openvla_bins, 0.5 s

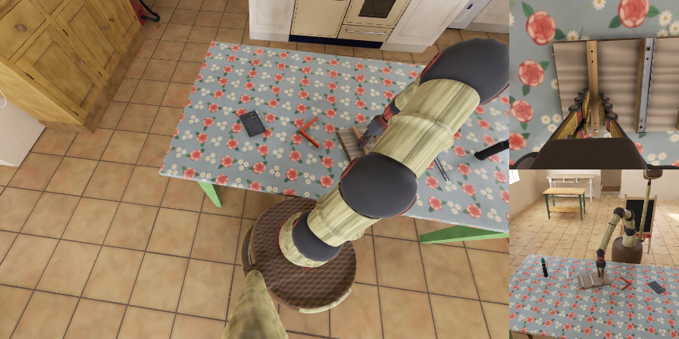R 526 -123 953, -1 38 92, 98 -20 9, 16. Base. Camera 1623, 0 -40 -91

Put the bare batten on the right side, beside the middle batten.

128 129 131 128 128 128 13 128 128 128
